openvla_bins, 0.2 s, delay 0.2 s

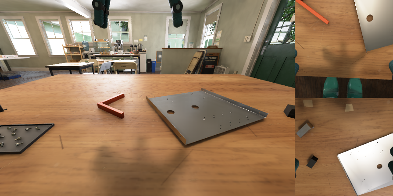R 341 -126 138, 0 91 41, -100 0 0, 126, tips 0 -75 146, 12 74 147, -12 74 147. L -16 -155 203, 0 91 40, 100 0 0, 126, tips 0 75 145, 12 -74 147, -12 -74 147. Base. Head 0 24. Camera 201, 0 -91 -41

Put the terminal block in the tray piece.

134 131 128 128 126 127 248 128 133 130 128 124 129 128 124 129 128 128 128 128 128 128 255 128 128 128 128 128 128 128 128 128 128 128 128 128 128
